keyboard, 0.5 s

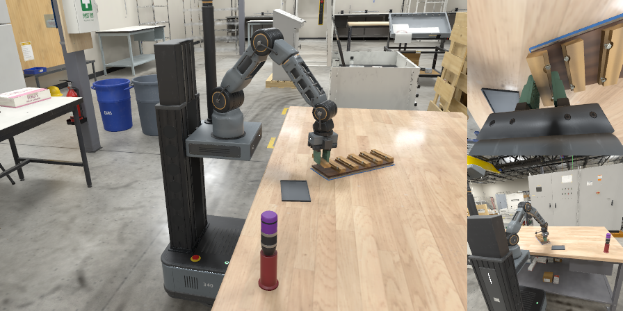R 318 559 1295, -1 100 1, 97 0 24, 24. Base. Camera 616, -1 38 92, 100 3 0

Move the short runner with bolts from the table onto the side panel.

> d4 f9 s8 q7 x23
